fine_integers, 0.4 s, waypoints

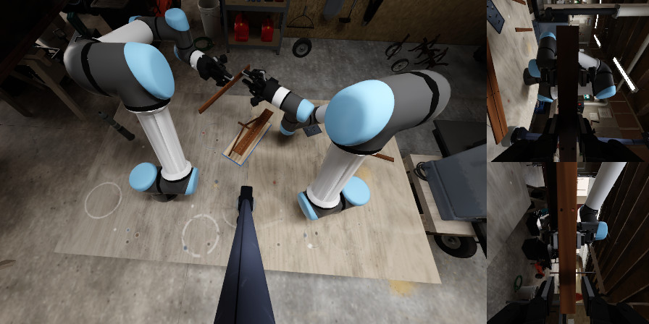R 476 27 339, 57 82 0, 0 0 100, 36. L 464 106 338, -57 -82 0, -1 0 100, 23. Camera -103 4 839, 37 3 -93, 7 -100 0
47599,2730,33878,5882,18771,18804,3626,46446,10577,33839,15191,-4828,-4750,2315

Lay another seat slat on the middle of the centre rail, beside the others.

48333,3781,33871,5880,18764,18803,3626,46448,10583,33846,15195,-4820,-4751,1452
